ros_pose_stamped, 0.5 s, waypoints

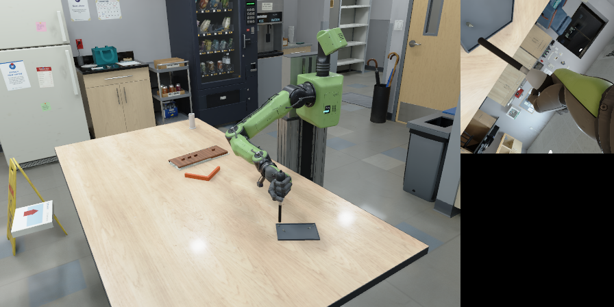R 597 -542 180, 73 -69 -4, 69 73 -4, 0, tips 35 64 102, 20 38 67, 5 37 66, -9 35 60. Base. Camera 1504 -1014 778, -87 31 -40, 35 94 -4
pose: {position: {x: 0.5973, y: -0.5415, z: 0.1802}, orientation: {x: 0.254, y: 0.674, z: -0.268, w: 0.640}}
gripper: {position: 0.0000}
thumb: {thumb_x: 0.0348, thumb_y: 0.0645, thumb_z: 0.1021}
index: {index_x: 0.0201, index_y: 0.0378, index_z: 0.0671}
middle: {middle_x: 0.0054, middle_y: 0.0370, middle_z: 0.0664}
ring: {ring_x: -0.0094, ring_y: 0.0349, ring_z: 0.0599}
base: {forward: 0.0000, left: 0.0000, turn_left: 0.000}

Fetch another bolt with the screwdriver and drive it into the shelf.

pose: {position: {x: 0.5962, y: -0.5403, z: 0.1594}, orientation: {x: 0.254, y: 0.678, z: -0.268, w: 0.635}}
thumb: {thumb_x: 0.0347, thumb_y: 0.0652, thumb_z: 0.1015}
index: {index_x: 0.0207, index_y: 0.0439, index_z: 0.0582}
middle: {middle_x: 0.0046, middle_y: 0.0473, middle_z: 0.0598}
ring: {ring_x: -0.0102, ring_y: 0.0449, ring_z: 0.0538}
